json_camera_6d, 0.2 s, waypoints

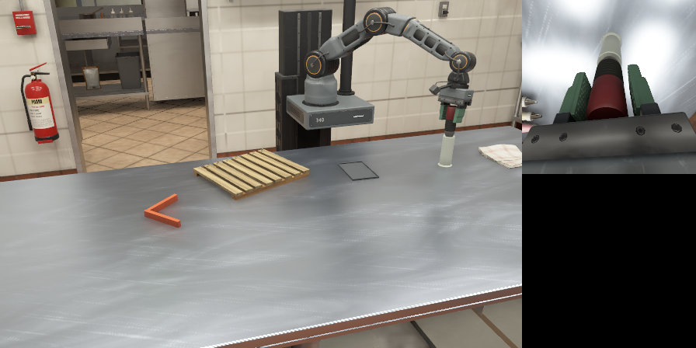R 656 -194 1576, -9 95 30, -56 -30 77, 44. Base. Camera 638, -2 -92 -40
{"arm": {"position": [0.656, -0.194, 1.576], "rotation": [-0.822, 0.101, -0.561, -0.563, -0.297, 0.771], "gripper": 0.044}, "base": [0.000, 0.000, 0.000]}

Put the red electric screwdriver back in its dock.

{"arm": {"position": [0.655, -0.194, 1.576], "rotation": [-0.822, 0.093, -0.561, -0.560, -0.305, 0.770], "gripper": 0.056}, "base": [-0.001, 0.000, 0.000]}
